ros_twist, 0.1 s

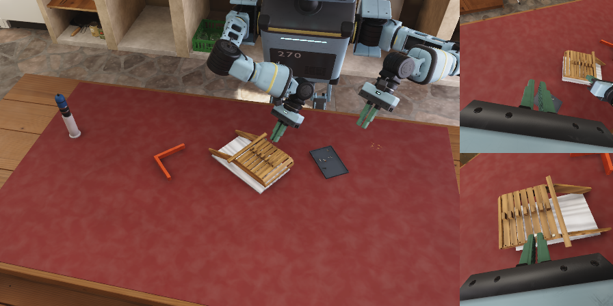R 464 -54 117, 53 -36 -77, -56 -83 0, 6. L 520 231 294, 52 -37 -77, -59 -81 -2, 10. Base. Camera 1567 51 1241, -65 -17 -74, -21 98 -3

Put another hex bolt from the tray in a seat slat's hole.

right_twist: {linear: {x: -0.003, y: 0.004, z: -0.035}, angular: {x: -0.06, y: 0.02, z: 0.09}}
right_gripper: {position: 0.000}
left_twist: {linear: {x: 0.000, y: 0.000, z: 0.000}, angular: {x: 0.00, y: 0.00, z: 0.00}}
left_gripper: {position: 0.010}
cmd_vel: {linear: {x: 0.000, y: 0.000}, angular: {z: 0.00}}
